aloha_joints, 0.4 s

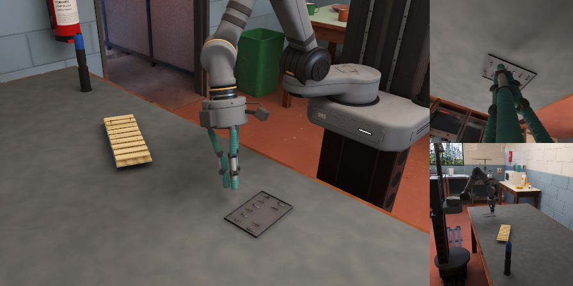R joints 29 -19 20 131 32 34 -32, 508 -30 73, 13 31 -94, -35 -87 -34, 10. Torso joints 666. Base. Camera 1069 501 612, -60 -63 -49, -73 68 1
[0.502, -0.335, 0.355, 2.294, 0.561, 0.601, -0.567, 0.08, 0.666, 0.000, 0.000, 0.000]

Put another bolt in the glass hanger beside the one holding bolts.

[0.218, -0.338, 0.359, 2.185, 0.125, 0.665, -0.154, 0.08, 0.666, 0.000, 0.000, 0.000]
